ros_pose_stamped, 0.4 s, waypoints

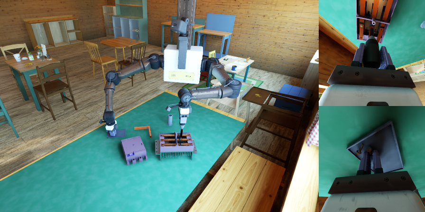R 455 -495 16, 0 5 -100, -100 3 0, 10. L 549 60 306, 0 -1 -100, -97 -23 0, 37. Base. Camera 1560 101 1024, -84 -16 -53, -19 98 0
right_pose: {position: {x: 0.4549, y: -0.4955, z: 0.0159}, orientation: {x: -0.696, y: 0.718, z: 0.018, w: 0.017}}
right_gripper: {position: 0.0097}
left_pose: {position: {x: 0.5492, y: 0.0596, z: 0.3057}, orientation: {x: 0.783, y: -0.622, z: 0.002, w: 0.003}}
left_gripper: {position: 0.0366}
base: {forward: 0.0000, left: 0.0000, turn_left: 0.000}

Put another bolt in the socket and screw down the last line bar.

right_pose: {position: {x: 0.4547, y: -0.4953, z: 0.0150}, orientation: {x: -0.699, y: 0.714, z: 0.020, w: 0.019}}
right_gripper: {position: 0.0098}
left_pose: {position: {x: 0.5483, y: 0.0608, z: 0.3044}, orientation: {x: 0.783, y: -0.622, z: -0.002, w: -0.002}}
left_gripper: {position: 0.0003}
base: {forward: 0.0000, left: -0.0001, turn_left: 0.000}
